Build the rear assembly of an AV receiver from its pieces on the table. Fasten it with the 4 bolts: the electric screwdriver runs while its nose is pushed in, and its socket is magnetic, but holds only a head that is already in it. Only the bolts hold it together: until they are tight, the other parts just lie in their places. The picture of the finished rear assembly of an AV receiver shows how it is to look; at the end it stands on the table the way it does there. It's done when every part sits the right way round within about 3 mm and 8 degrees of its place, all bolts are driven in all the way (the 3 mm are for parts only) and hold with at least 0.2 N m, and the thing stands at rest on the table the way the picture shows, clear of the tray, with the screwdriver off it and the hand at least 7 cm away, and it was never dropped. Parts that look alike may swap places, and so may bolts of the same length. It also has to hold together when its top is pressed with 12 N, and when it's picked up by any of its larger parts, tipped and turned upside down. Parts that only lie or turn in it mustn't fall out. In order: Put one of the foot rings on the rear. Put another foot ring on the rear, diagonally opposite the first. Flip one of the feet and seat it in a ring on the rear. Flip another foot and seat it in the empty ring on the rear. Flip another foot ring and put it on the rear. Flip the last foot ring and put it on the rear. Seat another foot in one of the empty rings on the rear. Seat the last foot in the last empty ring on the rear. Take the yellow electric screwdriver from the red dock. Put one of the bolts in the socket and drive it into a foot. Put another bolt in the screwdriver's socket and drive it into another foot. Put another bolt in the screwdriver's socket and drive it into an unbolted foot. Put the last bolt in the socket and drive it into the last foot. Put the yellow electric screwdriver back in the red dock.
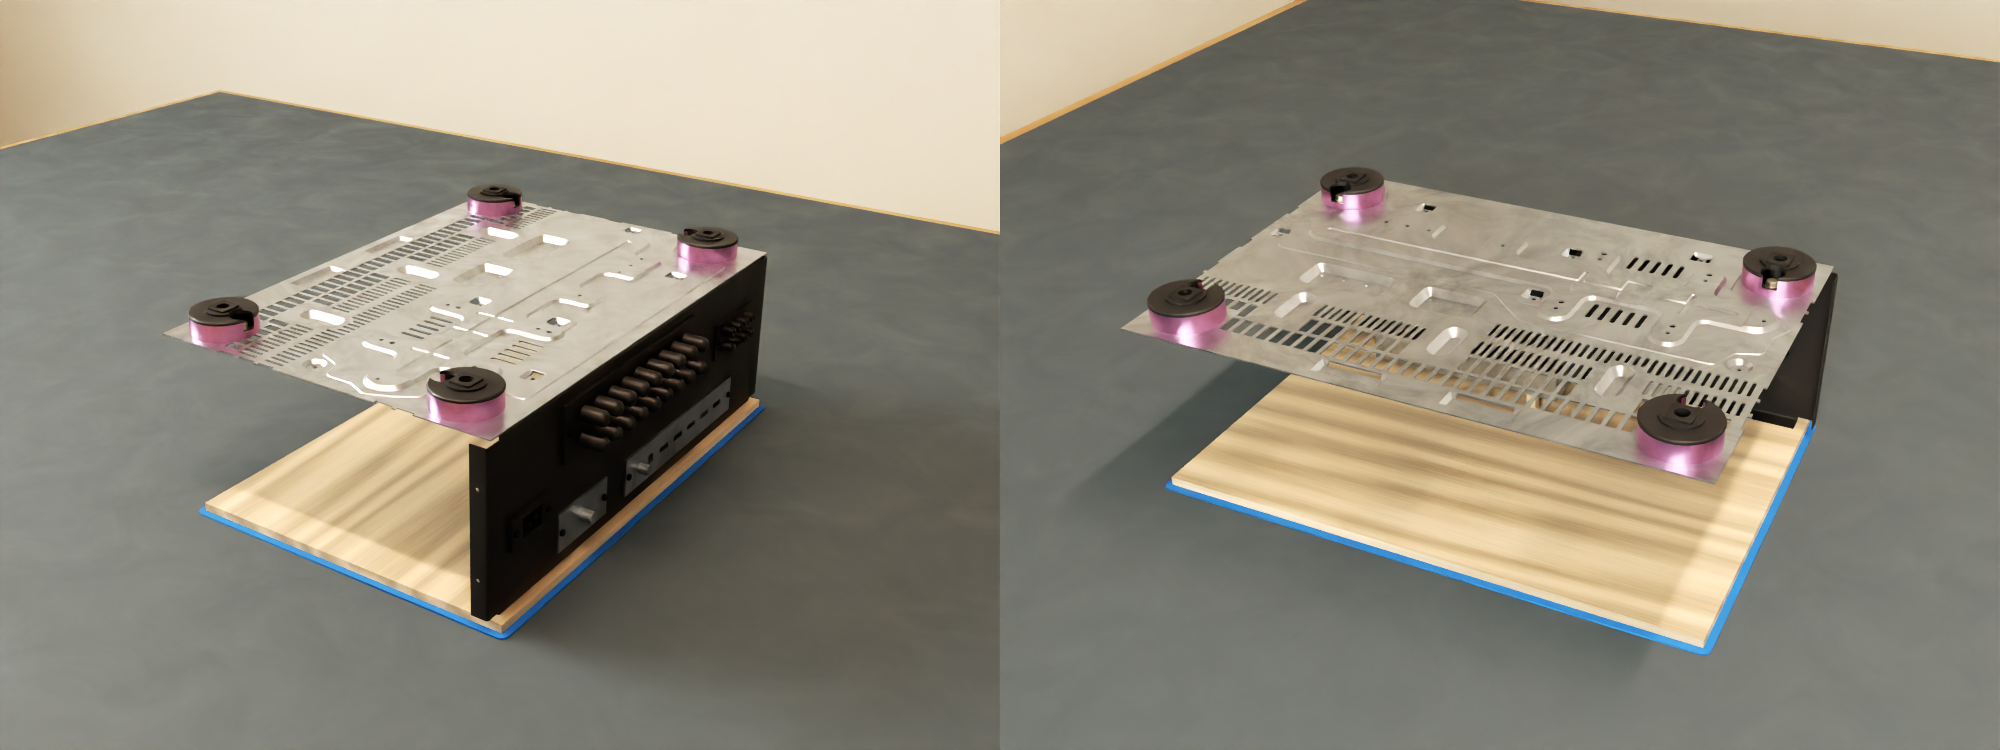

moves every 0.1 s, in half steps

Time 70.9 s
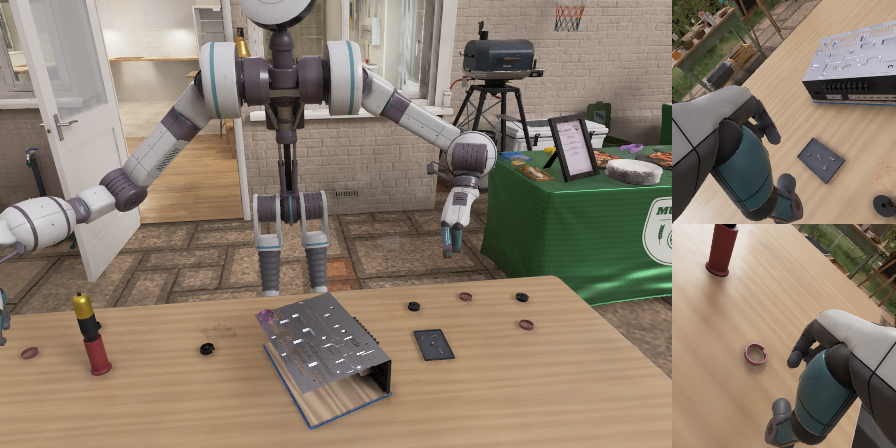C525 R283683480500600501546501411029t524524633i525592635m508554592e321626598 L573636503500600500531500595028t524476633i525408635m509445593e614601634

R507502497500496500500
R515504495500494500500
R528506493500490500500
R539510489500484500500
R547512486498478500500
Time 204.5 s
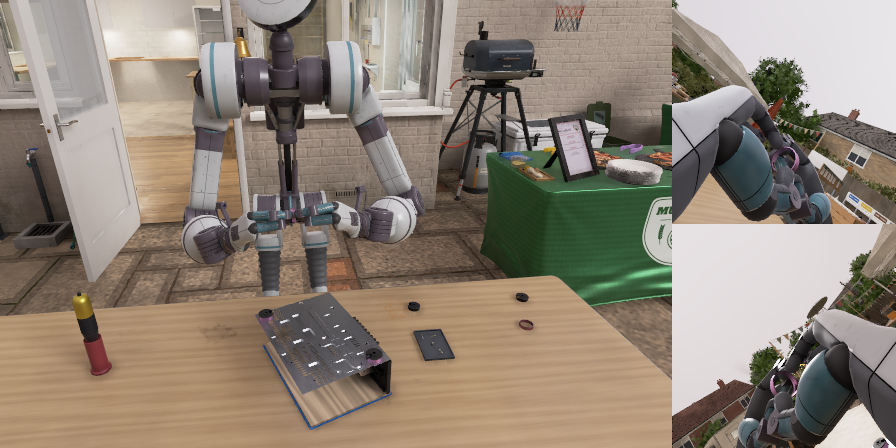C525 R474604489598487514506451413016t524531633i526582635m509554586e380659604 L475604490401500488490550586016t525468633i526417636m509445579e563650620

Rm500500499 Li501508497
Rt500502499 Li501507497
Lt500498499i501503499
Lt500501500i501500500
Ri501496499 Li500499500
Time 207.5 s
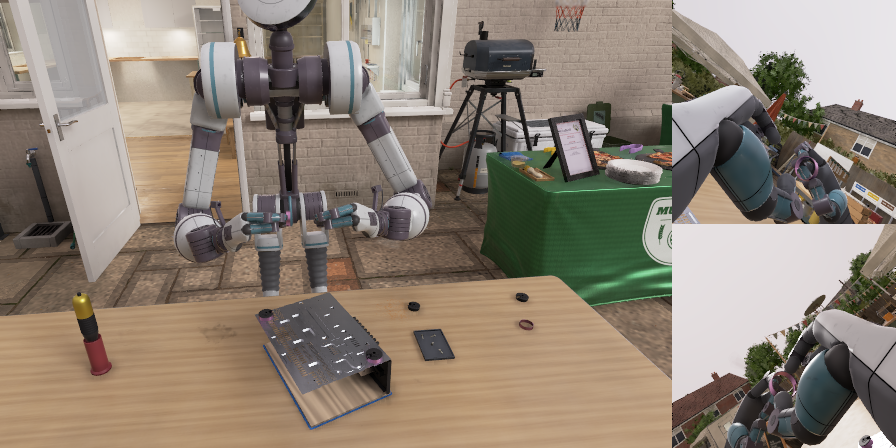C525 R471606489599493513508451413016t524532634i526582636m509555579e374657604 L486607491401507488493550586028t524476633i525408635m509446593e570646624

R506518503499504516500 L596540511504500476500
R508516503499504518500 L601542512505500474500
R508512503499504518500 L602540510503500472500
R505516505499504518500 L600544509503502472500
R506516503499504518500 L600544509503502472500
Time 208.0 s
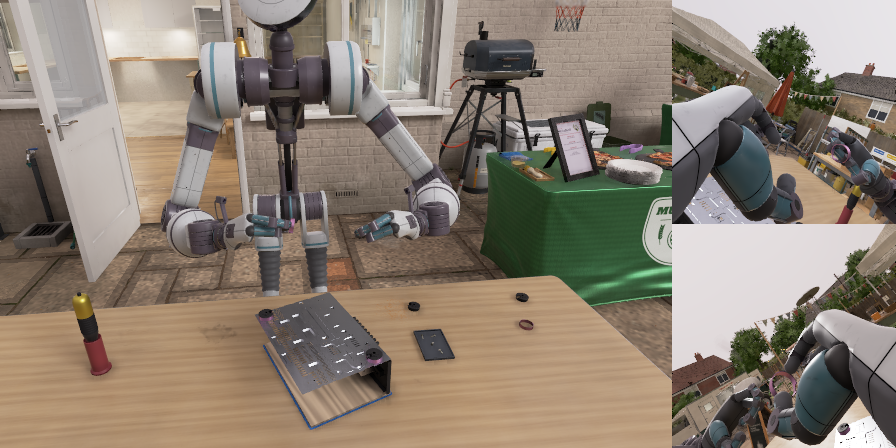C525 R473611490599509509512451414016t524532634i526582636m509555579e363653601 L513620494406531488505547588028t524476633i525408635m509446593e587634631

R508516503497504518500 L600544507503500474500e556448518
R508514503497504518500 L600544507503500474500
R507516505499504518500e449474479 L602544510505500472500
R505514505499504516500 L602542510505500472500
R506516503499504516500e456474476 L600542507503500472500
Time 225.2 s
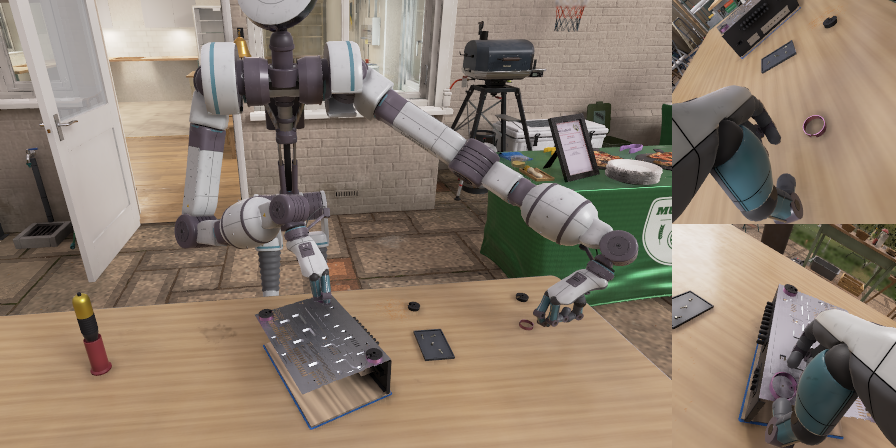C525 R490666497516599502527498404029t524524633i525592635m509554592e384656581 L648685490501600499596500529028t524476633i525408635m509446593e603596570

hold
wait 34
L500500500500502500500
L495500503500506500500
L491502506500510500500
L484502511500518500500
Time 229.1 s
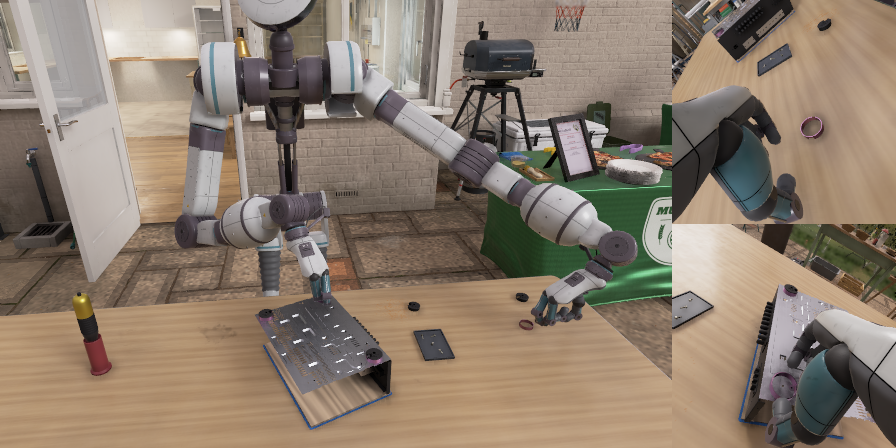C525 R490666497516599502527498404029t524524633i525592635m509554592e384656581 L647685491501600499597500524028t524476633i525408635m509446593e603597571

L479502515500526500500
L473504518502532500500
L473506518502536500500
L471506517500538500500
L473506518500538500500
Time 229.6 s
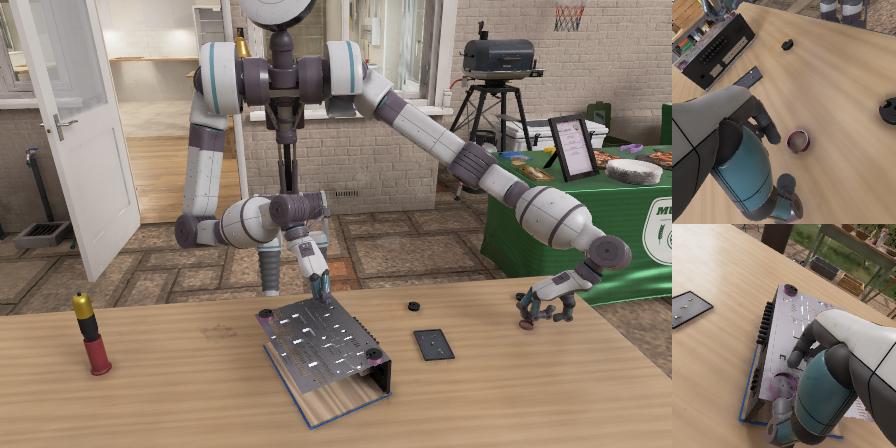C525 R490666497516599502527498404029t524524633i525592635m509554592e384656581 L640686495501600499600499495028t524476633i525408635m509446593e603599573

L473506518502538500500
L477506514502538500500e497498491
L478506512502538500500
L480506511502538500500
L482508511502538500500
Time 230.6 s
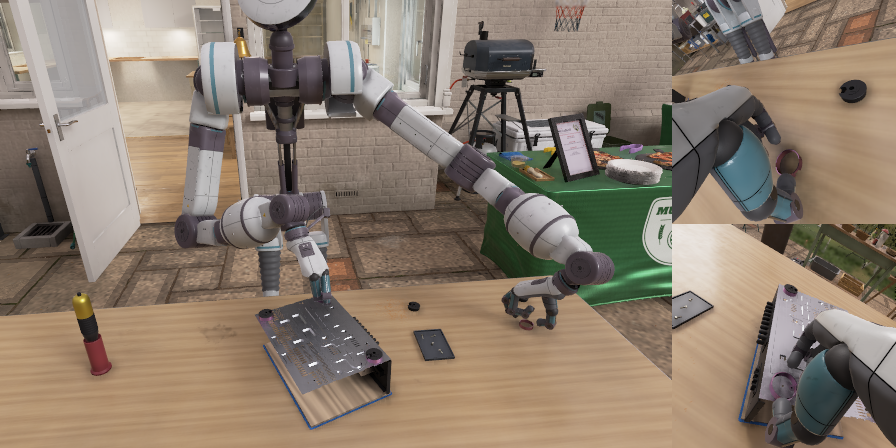C525 R490666497516599502527498404029t524524633i525592635m509554592e384656581 L632690500500600499579500438028t524476633i525408635m509446593e601601571

L498516502502510500500
L498514502
L500510500
L500506500
hold
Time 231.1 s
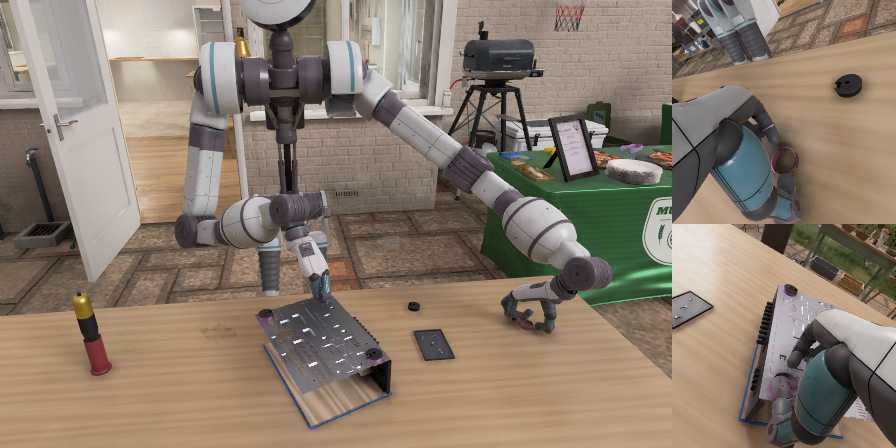C525 R490666497516599502527498404029t524524633i525592635m509554592e384656581 L631693500500600500577500436028t524476633i525408635m509446593e600601569

Lt500499500
Lt500496500i500504500
Lt500492500i501507500
Lt500495500i501510500
Lt500497500i500505500
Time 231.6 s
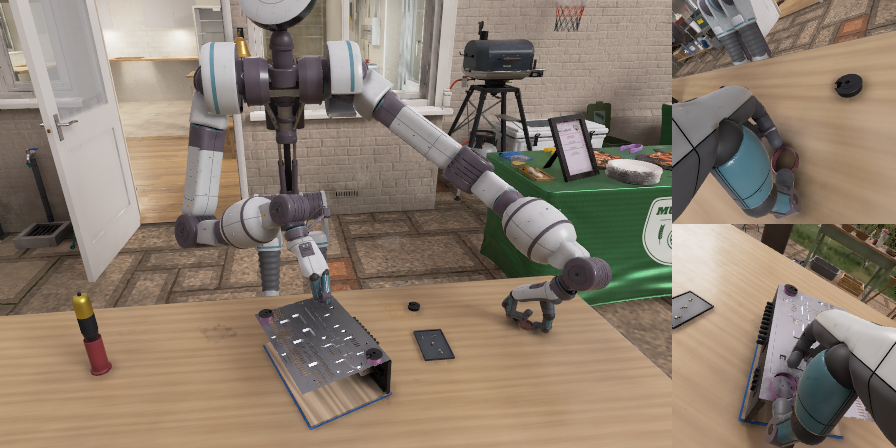C525 R490666497516599502527498404029t524524633i525592635m509554592e384656581 L631693501500600500577500436018t524469633i526416635m509446593e600601569

Lt500499500i500504500
Lt500499500
Lt500502500i500501500
Lt500500499i500503499m500500498
Lm500500496
Lt500497499i500504499
Lt500496499m500500496
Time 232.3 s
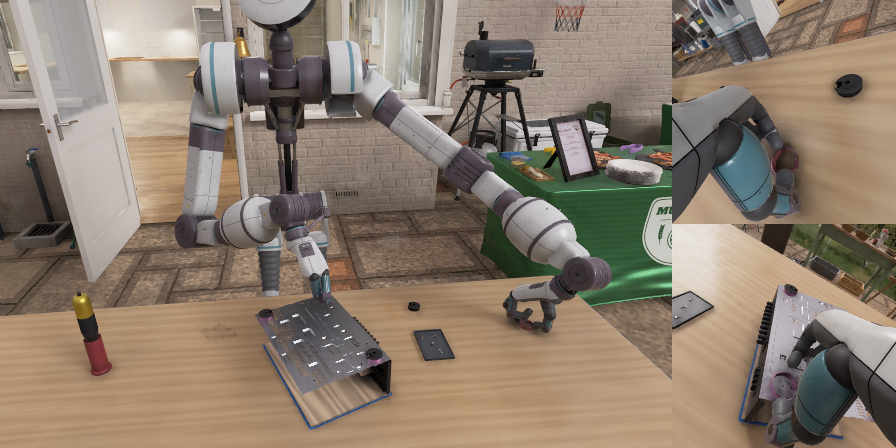C525 R490666497516599502527498404029t524524633i525592635m509554592e384656581 L631693501500600500577500436017t524470633i526419635m509446589e600601569

Li501504499m500500496
Lt500496498i501506498m500500496
Lt500496498m500500496
Lt500495498i501507498m500500496
hold
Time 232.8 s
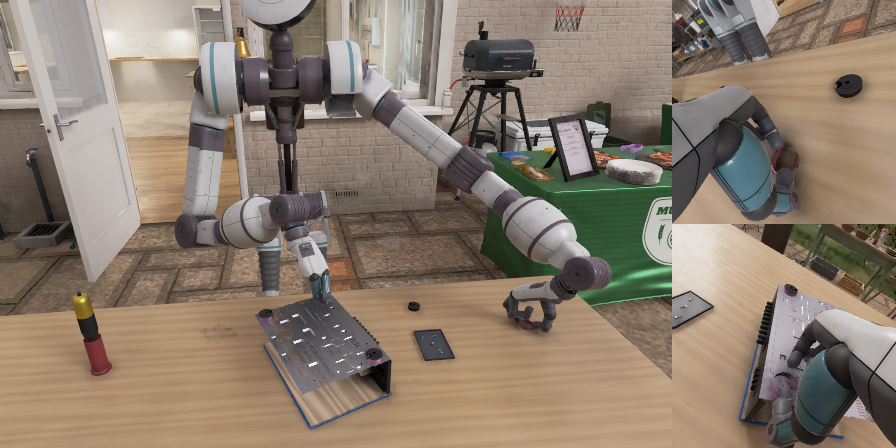C525 R490666497516599502527498404029t524524633i525592635m509554592e384656581 L631693500500600500577500436016t524468634i526418635m509445583e600601569

Lt500494497i501508497m500499497
Lt500495497i501507497m500499497
R500496500
R500492500
R500482500
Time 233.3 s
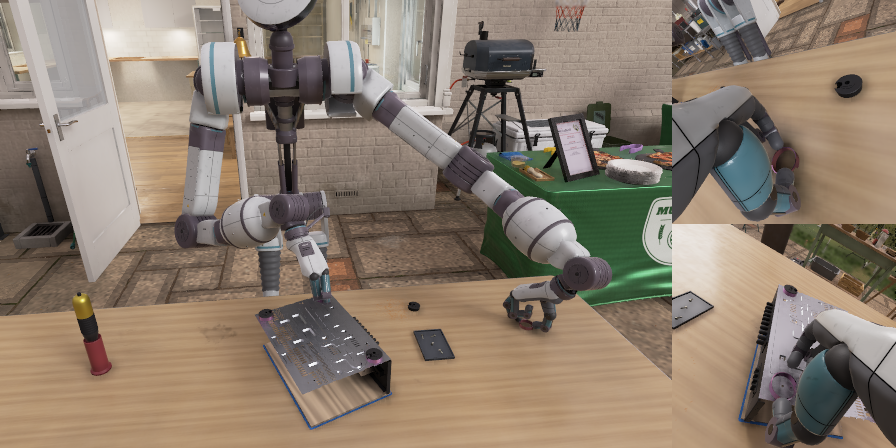C525 R490665497516599502527498404029t524524633i525592635m509554592e384656580 L631693500500600500577500436016t524468634i526418635m509444579e600601569

R500474498 Li501506498m500500499
R498462498495496495500
R498452500492492490500
R494442501486488485500e464492498 Lt500496498
R492436501483486481500 Li501507498
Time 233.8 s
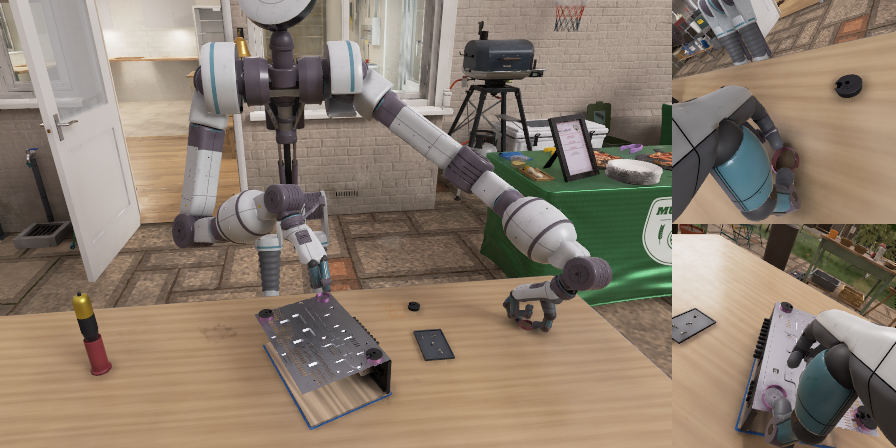C525 R489655497521598498531491405029t524524633i525592635m509554592e381655579 L631693500500600500577500436016t524468634i526418635m509445578e600601569

R490436500480484476500
R490436500478482474500
R488436500479482472500
R488434500479482472500e430478508 Li501506498
R488440498482482473500
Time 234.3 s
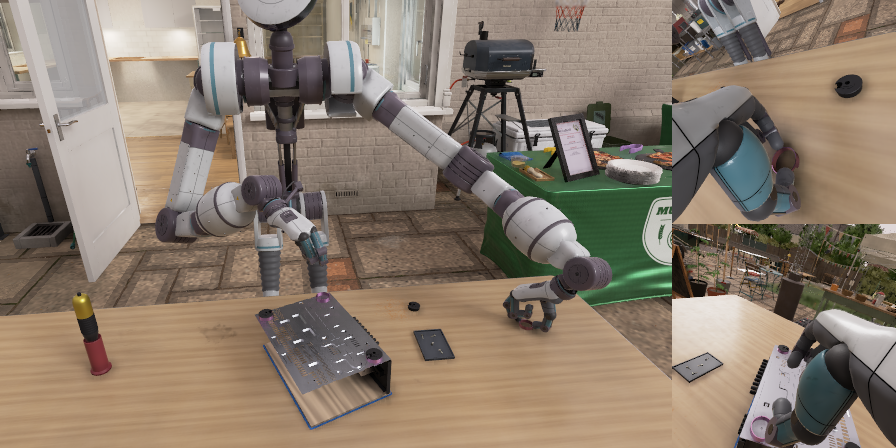C525 R488639497542589485540467414029t524524633i525592635m509554592e366651581 L631693501500600500577500436016t524468634i526418635m509445578e600601569

R490446496484484475500
R492460497489488480500
R496474499493492484500
R498486500 Lt500497498
R498496500499498496500
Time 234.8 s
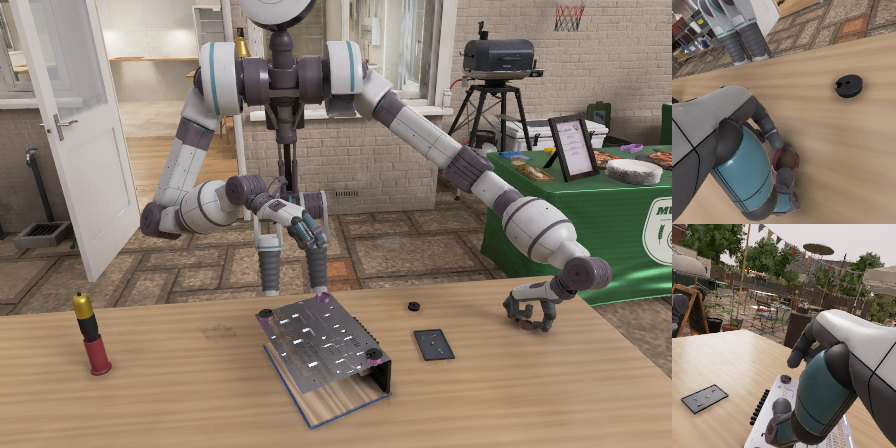C525 R486629496556581482542454422029t524524633i525592635m509554592e357647582 L631693501500600500577500436016t524468634i526418635m509445578e600601569

hold
hold
hold
hold
Re509506506
Re528520523
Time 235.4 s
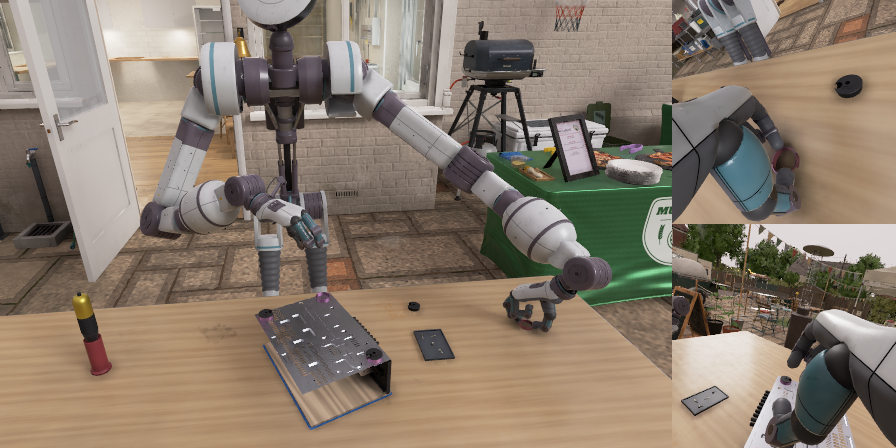C525 R486629496557580482542453422029t524524633i525592635m509554592e357647582 L631693501500600500577500436016t525468634i526418635m509445578e600601569

R502500500e550530539
Re561534547
Re565532548
Re567530548 Lt499497498
Re571528547
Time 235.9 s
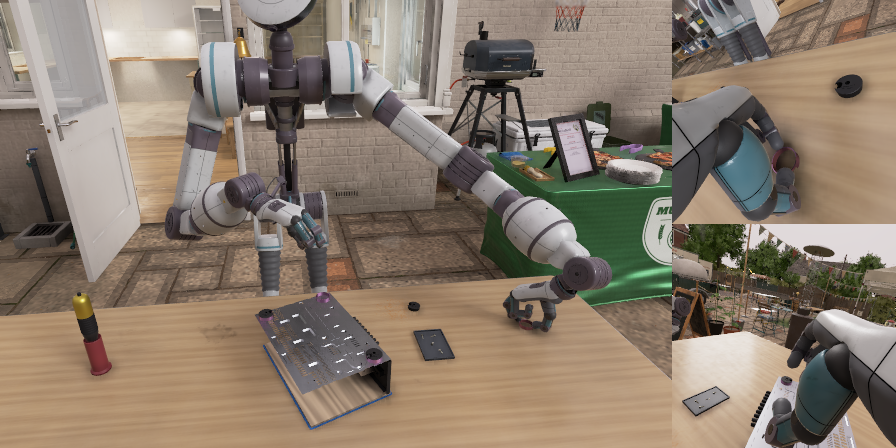C525 R486629496557580482542453422029t524524633i525592635m509554592e370655593 L631693500500600500577500436016t525468634i526418635m509445578e600601569

Re575526546
Re564520538
hold
hold
hold
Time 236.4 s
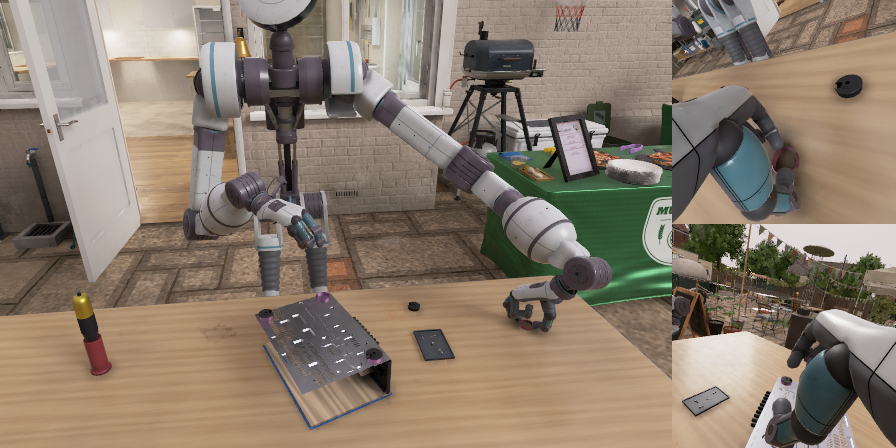C525 R487629496557580482542453422029t524524633i525592635m509554592e382659600 L631693501500600500577500436016t524468634i526418635m509445578e600601569

hold
hold
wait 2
R498496500498498498500
R496490499497496495500
R494478497494494489500
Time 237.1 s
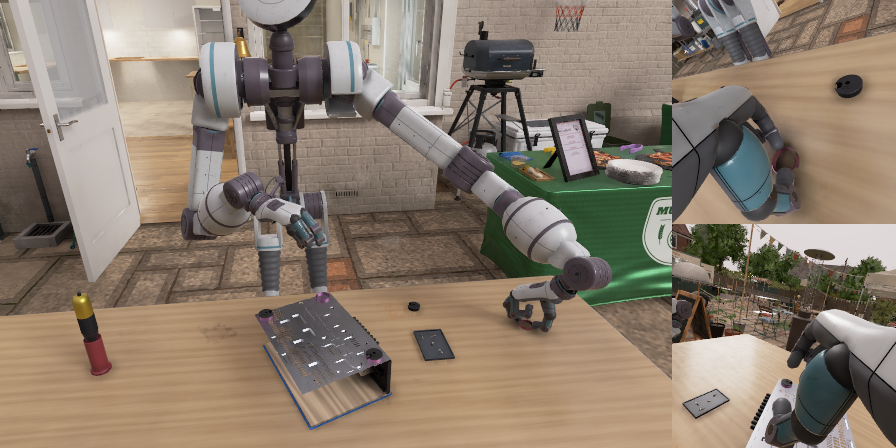C525 R486627496559579482542451423029t524524633i525592635m509554592e381658600 L631693501500600500577500436016t524468634i526418635m509445578e600601569

R493468495491490482500
R489460494488486476500
R485454493487482471500e434480482
R485450493487482469500
R483448491489482468500
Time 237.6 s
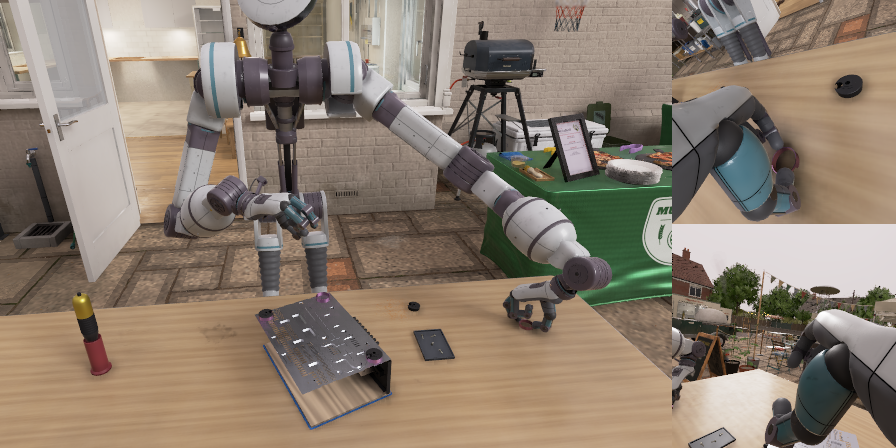C525 R484615495576562483539435435029t524524633i525592635m509554592e368655596 L631693501500600500577500436016t524468634i526418635m509445578e600602569

R481450491490480466500
R479450490492480466500
R474456485494482466500e439464467
R475462483496482467500e494494491
R471468481496482467500
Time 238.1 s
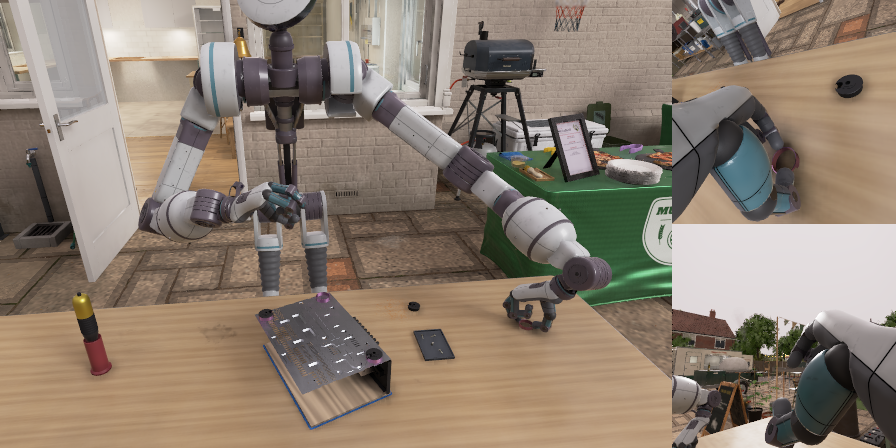C525 R479604493591541492530423444029t524524633i525592635m509554592e352647588 L631693500500600500577500436016t524468634i526418635m509445578e600601569

R467474480496482467500
R461486477496482465500
R457504476498482463500
R461520479500482465500
R469528482499482469500
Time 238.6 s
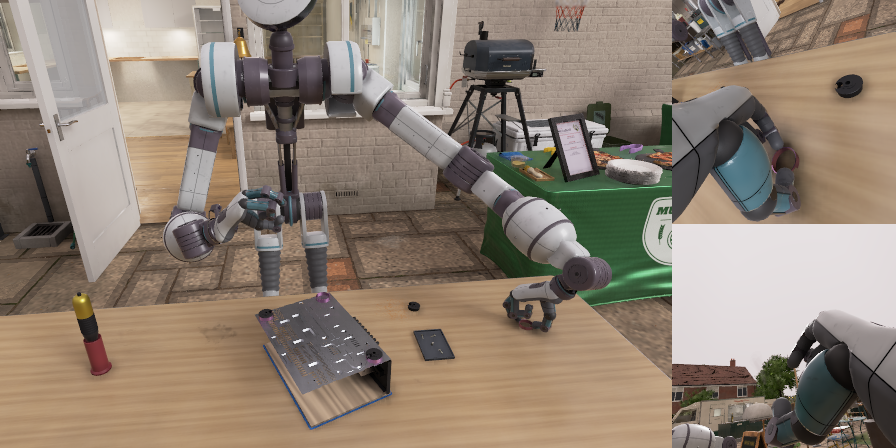C525 R469601488599510507512414450029t524524633i525592635m509554592e372655593 L631693500500600500577500436016t524468634i526418635m509445578e600601569

R476528486500486478500
R486524489501490484500
R493516495500494490500
hold
R500502500
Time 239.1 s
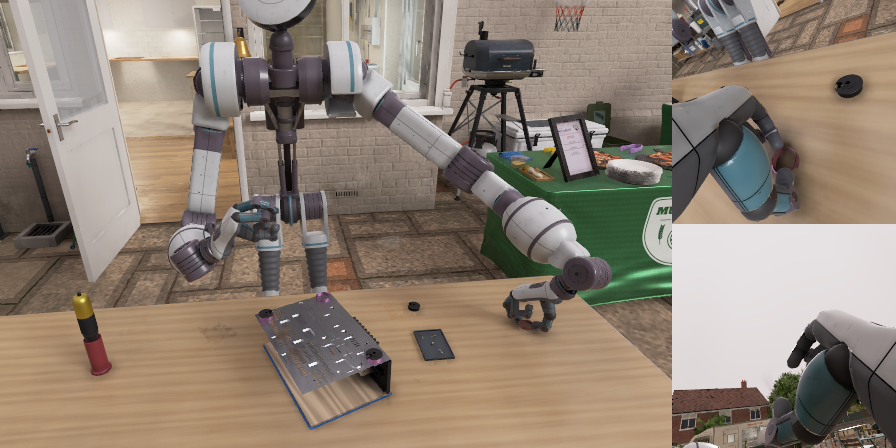C525 R466604486599499513506413451029t524524633i525592635m509554592e381658593 L631693500500600500577500436016t524468634i526418635m509445578e600601569

hold
hold
hold
hold
L502498500
L502494500
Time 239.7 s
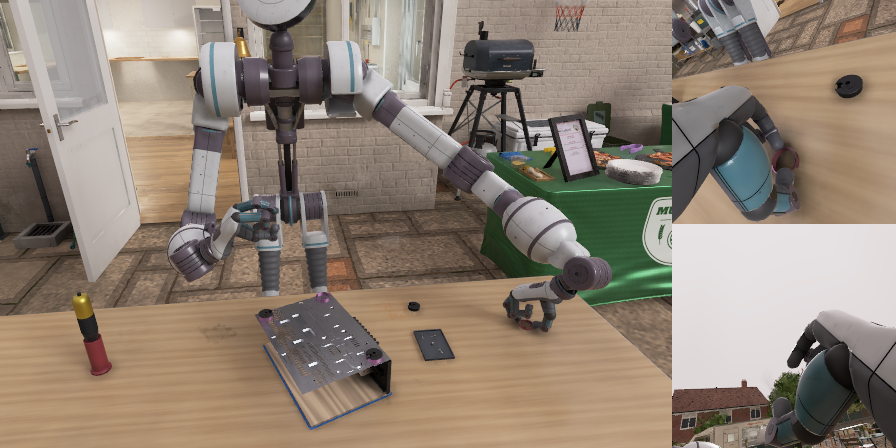C525 R466604486599500513506413451029t524524633i525592635m509554592e381658593 L631693501500600500577500436016t524468634i526418636m509445578e600601569

L500490500
L500486500
L500486500
L502490500
L500496500
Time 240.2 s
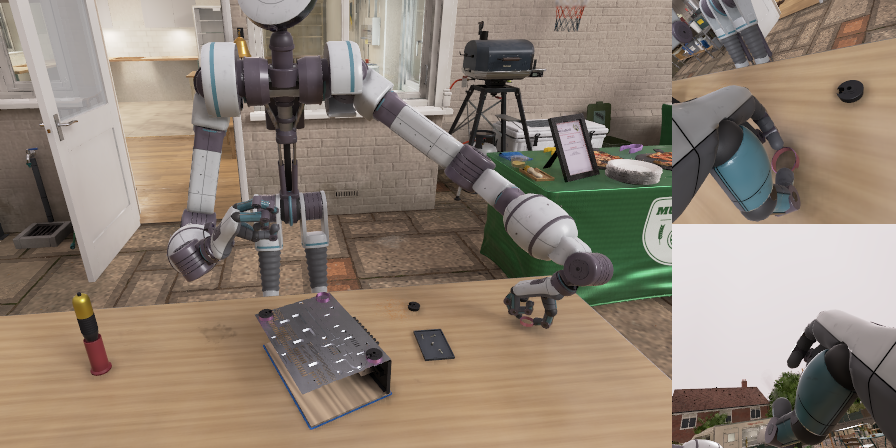C525 R466604486599500513506413451029t524524633i525592635m509554592e381658593 L631690501500600500577500436016t524468634i526418636m509445578e601601571

hold
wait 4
L500500500e508490503
Le514482502
Le514476500
Le513476498
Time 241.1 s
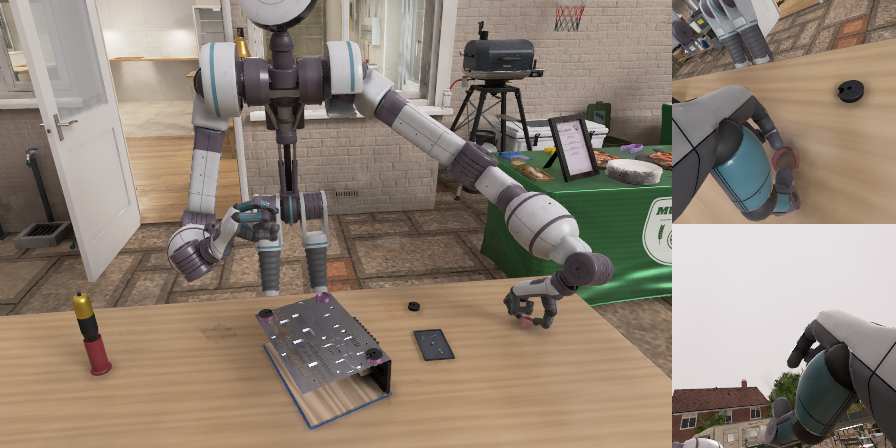C525 R466604486599500513506413451029t524524633i525592635m509554592e381658593 L631690500501600500577500436016t524468634i526418636m509445578e603598571

Le511476498
L500500502500500500500e511476498
L500500500
R500500500 Le507484497
hold
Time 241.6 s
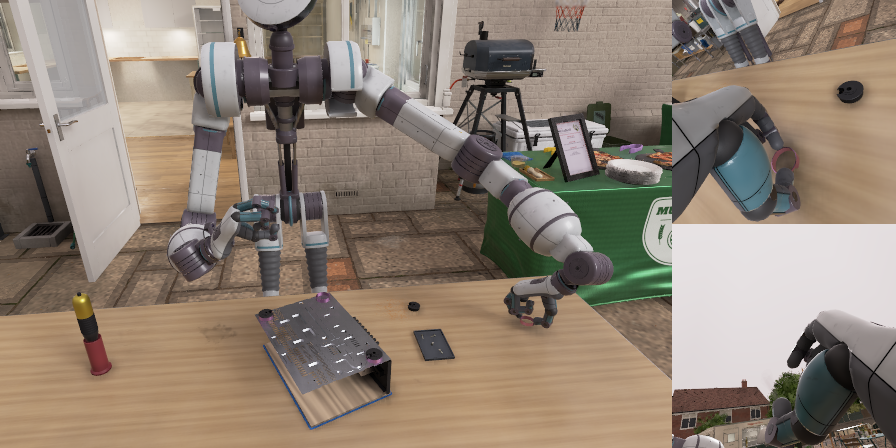C525 R466604486599500513506413451029t524524633i525592635m509554592e381658593 L631690501501600500577500436016t524468634i526418636m509445578e605593570

hold
hold
hold
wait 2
L498498500
L490496500502498500500
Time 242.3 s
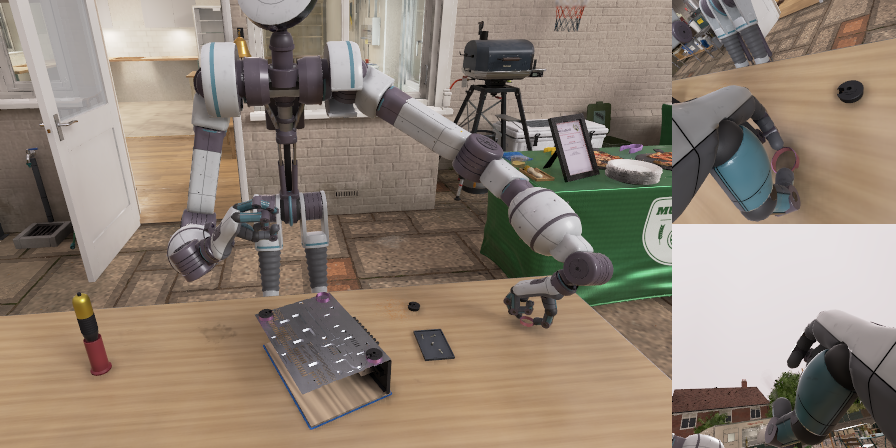C525 R466604486599500513506413451029t524524633i525592635m509554592e381658593 L631690500501600500577500436016t524468634i526418636m509445578e606593570

L480490499506494501500
L468482496510490502500
L456476494512486500500
L446472493514484500500
L443470492516482501500
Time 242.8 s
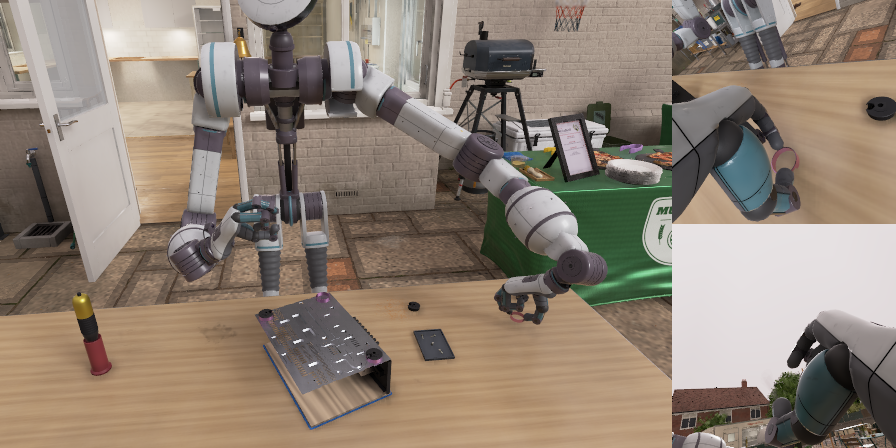C525 R466604486599500513506413451029t524524633i525592635m509554592e381658593 L624686500500600507582504442016t524468634i526418636m509445578e606593571

L441466492518480503500
L441468492517480505500
L440468494517480505500
L443468492517480505500
L442468494517482505500
